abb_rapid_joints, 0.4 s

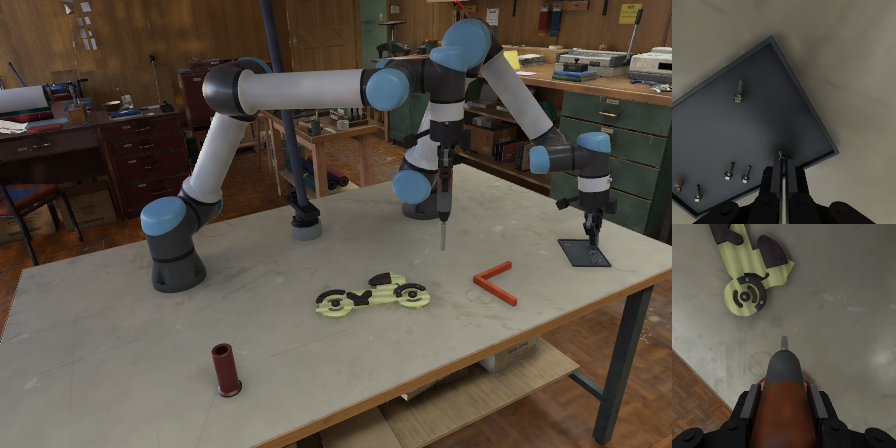R joints 47 33 56 89 90 -6, 454 203 1045, 1 0 -100, -80 60 0, 35. L joints -43 19 123 151 87 -18, 534 669 793, 14 7 -99, -43 90 0, 2. Camera 1285 -443 1445, -83 35 -44, 42 90 -7
T_ROB_R: MoveAbsJ [47.3,33.2,56.0,89.4,90.4,-5.6], vmax, fine, tool0;
T_ROB_R: g_MoveTo 34.8;
T_ROB_L: MoveAbsJ [-43.3,19.0,123.1,150.9,87.2,-17.6], vmax, fine, tool0;
T_ROB_L: g_MoveTo 2.0;

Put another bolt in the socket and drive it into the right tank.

T_ROB_R: MoveAbsJ [47.3,33.2,55.8,89.3,90.4,-5.6], vmax, fine, tool0;
T_ROB_R: g_MoveTo 1.1;
T_ROB_L: MoveAbsJ [-43.6,18.1,124.4,151.3,87.2,-17.9], vmax, fine, tool0;
T_ROB_L: g_MoveTo 6.0;
